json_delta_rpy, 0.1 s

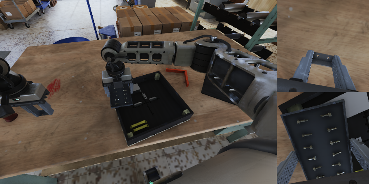R 468 -61 856, 0 0 -100, -13 -99 0, 96. L 432 227 901, -1 0 -100, 19 98 0, 35. Base. Head -20 50. Camera 114 -26 1270, 61 -21 -77, -33 -94 0

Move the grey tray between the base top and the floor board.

{"right": {"position": {"x": 0.5, "y": 3.0, "z": 0.3}, "rotation": {"roll": 0.0, "pitch": 0.0, "yaw": 0.4}, "grip": 0.76}, "left": {"position": {"x": -1.2, "y": 2.8, "z": 0.2}, "rotation": {"roll": 0.0, "pitch": -0.1, "yaw": 0.5}, "grip": 0.18}, "base": {"forward": 0.0, "left": 0.0, "turn_left": -2.6}}
